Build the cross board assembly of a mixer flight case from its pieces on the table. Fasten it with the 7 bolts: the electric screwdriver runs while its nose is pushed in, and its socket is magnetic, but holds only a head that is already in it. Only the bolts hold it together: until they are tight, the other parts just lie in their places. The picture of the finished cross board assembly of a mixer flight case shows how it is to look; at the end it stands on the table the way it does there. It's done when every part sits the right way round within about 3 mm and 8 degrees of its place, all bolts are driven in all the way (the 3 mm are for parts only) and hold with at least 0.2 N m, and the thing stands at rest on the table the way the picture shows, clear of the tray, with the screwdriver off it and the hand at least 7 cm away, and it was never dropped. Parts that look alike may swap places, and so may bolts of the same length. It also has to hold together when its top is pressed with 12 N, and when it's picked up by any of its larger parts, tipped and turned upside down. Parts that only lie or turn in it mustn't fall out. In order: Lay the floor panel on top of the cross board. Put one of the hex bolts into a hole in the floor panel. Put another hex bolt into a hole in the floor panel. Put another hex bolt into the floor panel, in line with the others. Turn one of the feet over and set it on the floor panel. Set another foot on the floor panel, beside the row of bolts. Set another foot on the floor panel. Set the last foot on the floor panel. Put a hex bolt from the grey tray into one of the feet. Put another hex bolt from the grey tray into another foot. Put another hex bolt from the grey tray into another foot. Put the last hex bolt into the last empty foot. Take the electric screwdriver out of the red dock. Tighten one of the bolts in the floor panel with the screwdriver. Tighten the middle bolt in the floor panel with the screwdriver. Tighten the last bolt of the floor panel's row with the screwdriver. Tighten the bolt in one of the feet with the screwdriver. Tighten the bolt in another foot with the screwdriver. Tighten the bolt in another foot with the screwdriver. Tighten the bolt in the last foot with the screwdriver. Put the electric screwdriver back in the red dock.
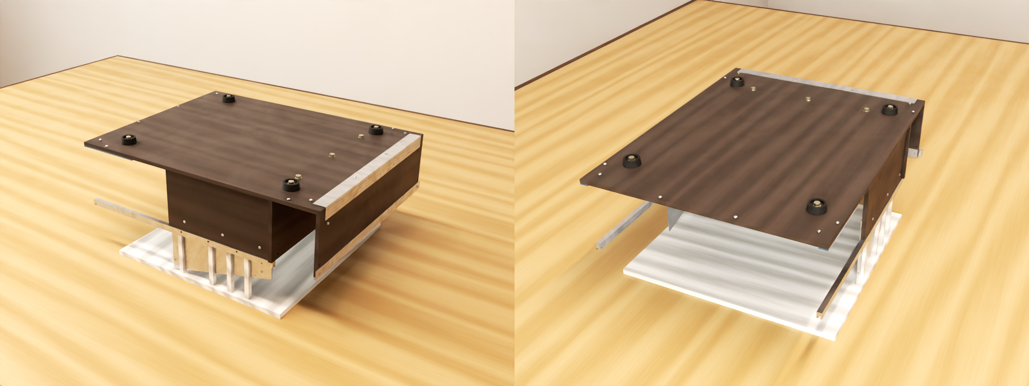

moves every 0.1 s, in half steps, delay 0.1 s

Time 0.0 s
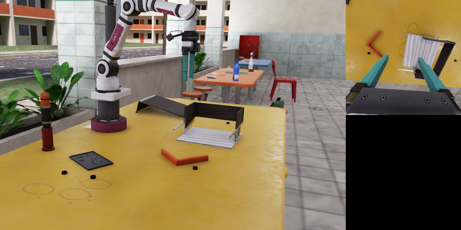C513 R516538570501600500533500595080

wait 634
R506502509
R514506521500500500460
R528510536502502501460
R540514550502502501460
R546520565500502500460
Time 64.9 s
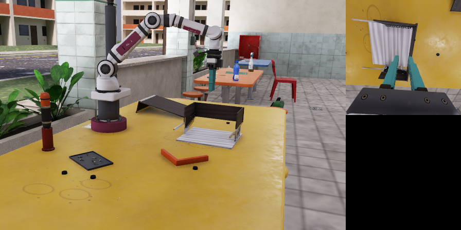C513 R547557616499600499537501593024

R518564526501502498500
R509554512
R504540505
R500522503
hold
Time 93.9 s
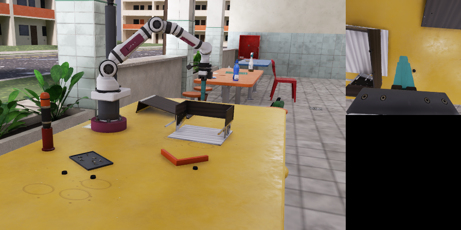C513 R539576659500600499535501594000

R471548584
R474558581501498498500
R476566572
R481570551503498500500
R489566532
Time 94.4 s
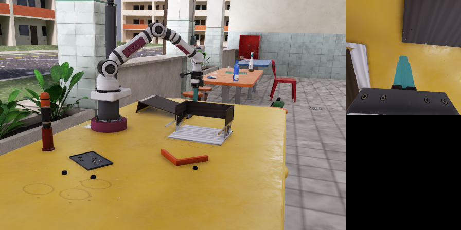C513 R531591680500600498533501594000

R496552515
R499534504
R500518500
R500506500
hold
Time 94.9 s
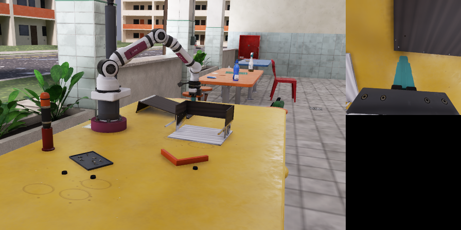C513 R530601683500600500533500594000

hold
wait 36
R500504500
R502516501
R500526500
R494526501
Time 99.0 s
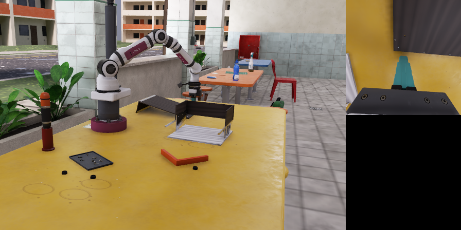C513 R531602683500600500533500594000

R489518502
R485508504
R482500501501502498500
R476498499500506500500
R470502497500508500500
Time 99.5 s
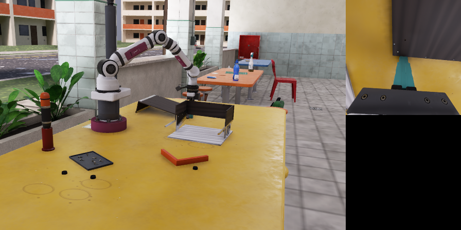C513 R527606683501600500534499594000

R458504496500510500500
R446504494499512502500
R444502498500514503500
R448502498500512503500
R457500500499510502500
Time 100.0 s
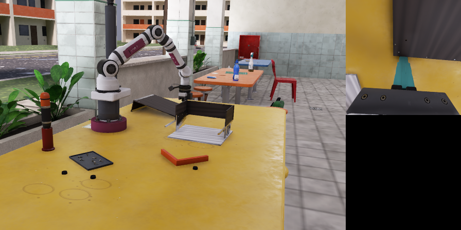C513 R516606682501600500544499590000

R468498499499508502500
R481494498
R495486496502502501500
R504468495502502501500
R509456494
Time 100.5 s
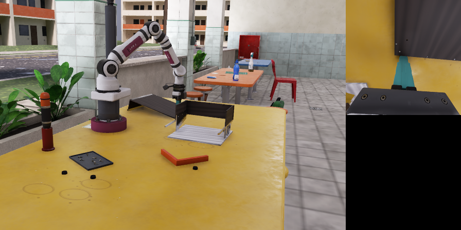C513 R510604681501600500548499587000

R509458494
R508470493
R504486495
hold
R500500500
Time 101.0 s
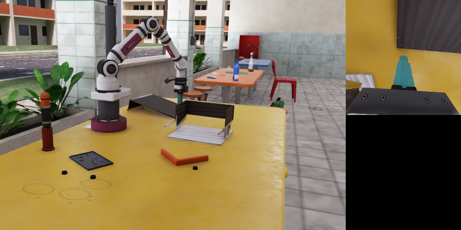C513 R512596680500600500549499587000

hold
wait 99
R497498500498498499500
R492498501494494498500
R482498501491490496500
R470496500486482492500
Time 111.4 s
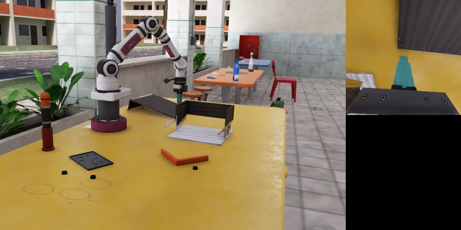C513 R511596680502600497546501589000

R461494498481478488500
R457494500478474489500
R457496500478472489526
R454494501480472487500
R452494501480474487500
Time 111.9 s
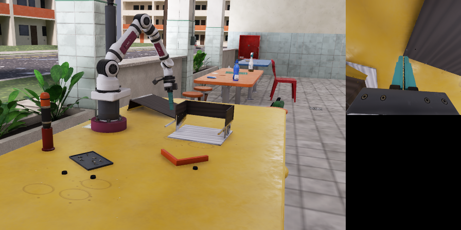C513 R498594680517597481524515596016

R452496501480474487500
R454496501480472487500
R454498501480472487500
R453500502481472485500
R453504502481472485500
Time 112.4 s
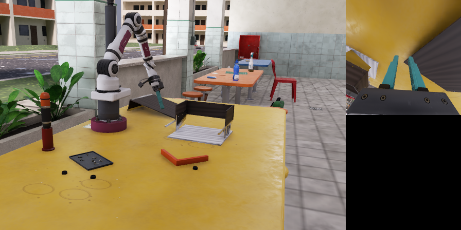C513 R487593681534589471504530595026

R455506503482472487500
R458506506484472485500
R460506507485472484500
R458508509485472484500
R459510511485472484500
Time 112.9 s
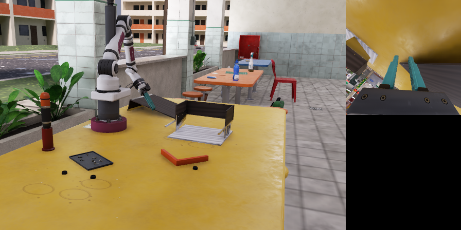C513 R475595682555577469485545588026

R460510513485470484500
R461510515485470484500
R459510514488470483500
R459508514488470483500
R459502514488472483500
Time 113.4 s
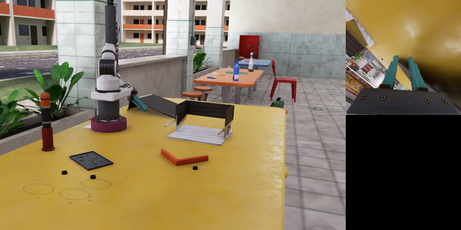C513 R464597686575563479471560575026

R459496514489472484500
R460494513489470484500
R460494513489470482500
R460492513489470482500
R462492514491470483500
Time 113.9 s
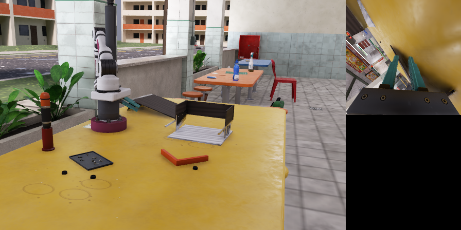C513 R453596689588547495464573558026

R465490513491470483500
R463490512491470483500
R460490513489470482500
R460488513490470480500
R463488512490470480500
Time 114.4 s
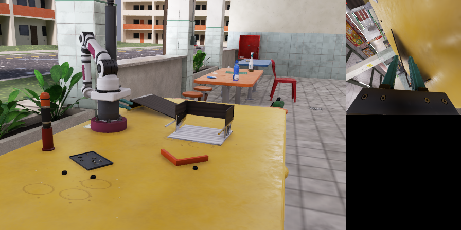C513 R442593693593532518463584541026

R464488515492470481500
R464488518492470481500
R465488516490470480500
R468488519490470480500
R475490523490470480500
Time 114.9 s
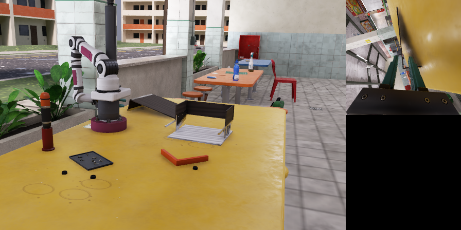C513 R432590697588516544472593522026

R486492532490470480500
R504496538492474484500
R529500545496482489500
R541504541498490493500
R535502529
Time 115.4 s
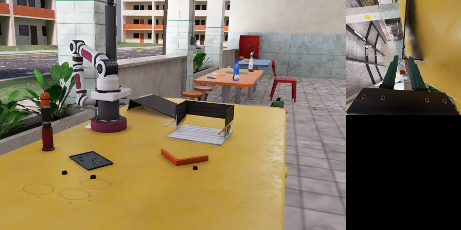C513 R435589708580509559481598511026

R522500517500498500500
R511500508
hold
hold
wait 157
R503500502
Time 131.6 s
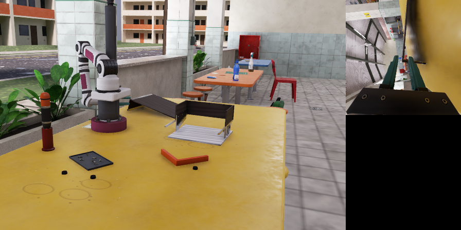C513 R438589710580509560481598511026

R513502510
R527502521
R541502531
R549504535
R544506531
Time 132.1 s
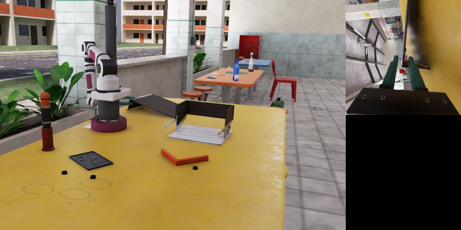C513 R446590716580509560481598511026

R536504525
R528502519
R519500512
R508500506
hold
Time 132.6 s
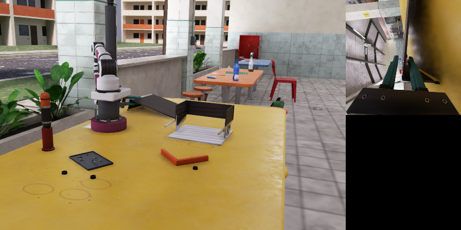C513 R453590720580509560481598511026

hold
R500500500500500500474
hold
hold
hold
hold
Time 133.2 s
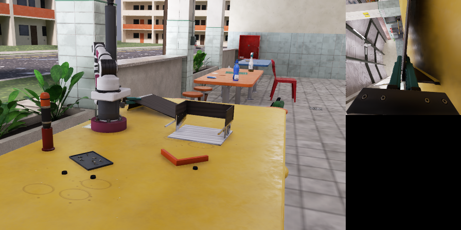C513 R453590721580509560481598511008

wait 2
R497494500497500498500
R496486502493500492500
R492472504489500484500
R488458506487500478500
R488450506483500472500
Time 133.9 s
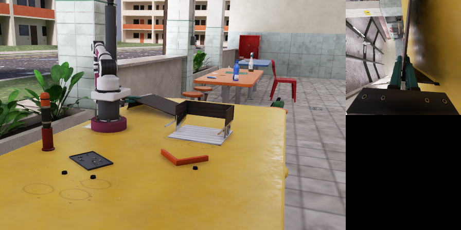C513 R452587721580508559486599506007

R490448503483502469500
R511452486486510472500
R537458468489520479500
R558466451492528484500
R569472439498534489500
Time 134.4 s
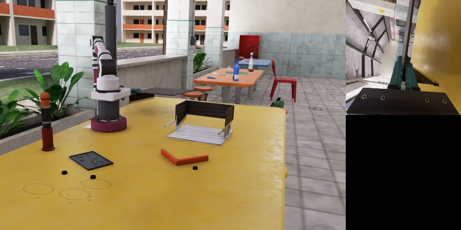C513 R455574717586497550509599489007

R574478436502534491500
R572482434500534493500
R571484433501534496500
R574484433502536497500
R575488431502536497500
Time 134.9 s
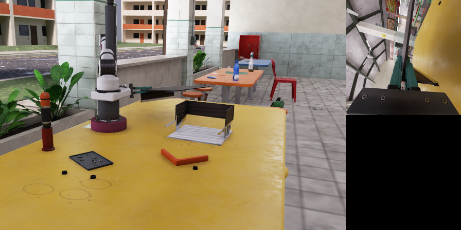C513 R473569702597493524510598486007

R572490429502536497500
R571492426504536498500
R568494426504536498500
R567492428503536500500
R566490432503534500500
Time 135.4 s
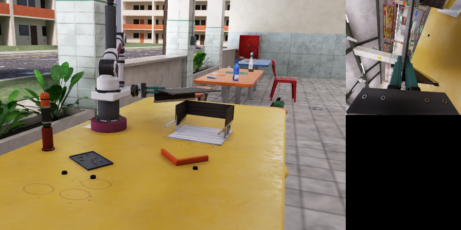C513 R493567683599493489506599486007

R568490431504534498500
R569494429504536498500
R567494428503536500500
R566492427503534500500
R564490426503534500500
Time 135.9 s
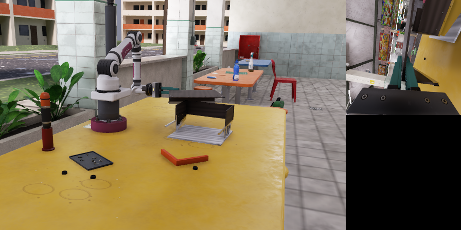C513 R511565664590495457500599489007

R563490427503534500500
R558492434504532501500
R552496442504528501500
R539498455503520500500
R525498467501512498500
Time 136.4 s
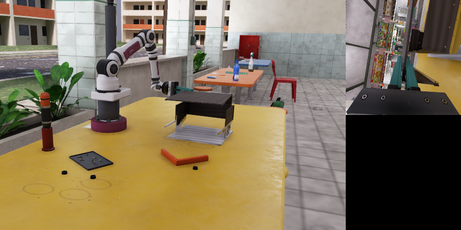C513 R527563645572500431495600494007

R515498481501506498500
hold
hold
hold
R500500500496500499500
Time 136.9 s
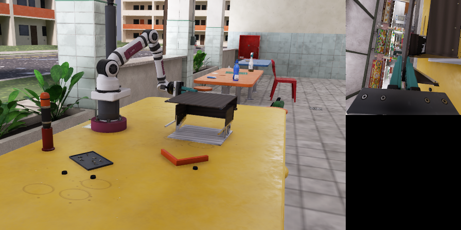C513 R530563640568501427495600497007

hold
hold
hold
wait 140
R498504499497500498500
R498512496
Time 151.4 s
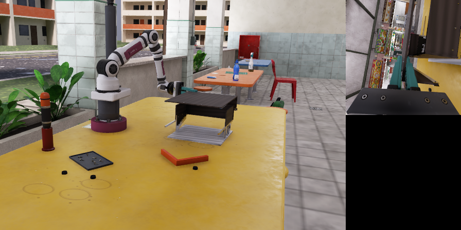C513 R530564640568500426495600496007

R501520496
R501526496
R501524498
R501518498
R500510500
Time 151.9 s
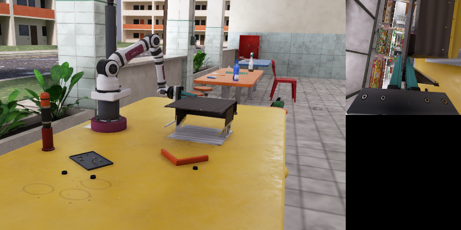C513 R531569639568500426496600496007

R500504500
R500502500
R500502500
hold
R498500499
